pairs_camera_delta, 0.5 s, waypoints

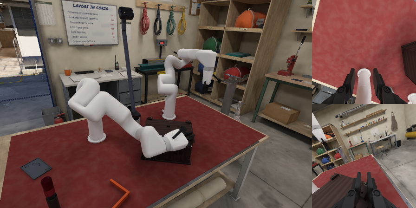R 187 177 936, 87 -18 46, 45 68 -58, 13. L 385 -118 1317, -5 91 42, -44 36 -82, 40. Camera 762, 5 -90 -42

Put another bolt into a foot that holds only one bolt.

R: position x=-90 y=+14 z=-59 rotation rx=+19.2 ry=-8.4 rz=+21.0 | L: position x=+0 y=+0 z=+0
